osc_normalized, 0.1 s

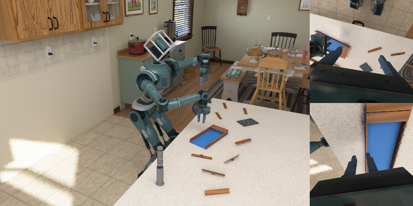R 512 -207 105, -1 0 -100, 100 -8 -1, 28. L 444 3 338, 0 0 -100, 0 100 0, 110. Base. Camera 1048 -1898 985, -44 81 -39, 88 48 0

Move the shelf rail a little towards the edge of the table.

[0.038, 0.030, -0.017, 0.003, -0.001, -0.066, 0.56, 0.000, 0.000, 0.000, 0.000, 0.000, 0.000, -1.00, 0.000, 0.000, 0.000]
